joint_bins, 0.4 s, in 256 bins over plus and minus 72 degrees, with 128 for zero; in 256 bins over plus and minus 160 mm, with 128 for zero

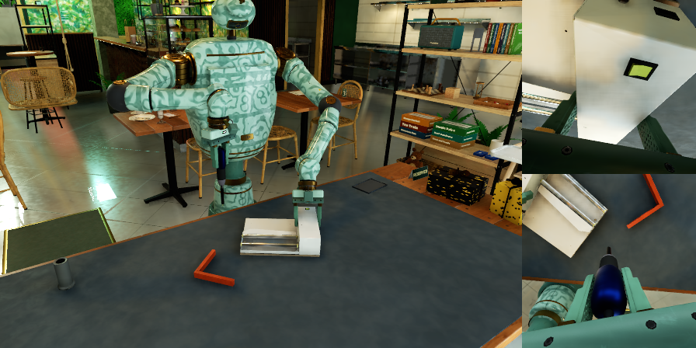R joints 80 56 -85 121 116 -108 81, 383 -234 1070, 0 0 -100, 33 -95 0, 35. L joints 65 15 -113 69 50 -37 64, 513 40 819, 42 -28 -86, 56 83 1, 70. Torso joints 448. Base. Camera 1418 -707 1505, -79 48 -39, 52 85 0

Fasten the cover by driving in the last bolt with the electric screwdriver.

128 125 128 126 128 128 128 56 128 128 128 128 128 128 128 138 128 128 128 128
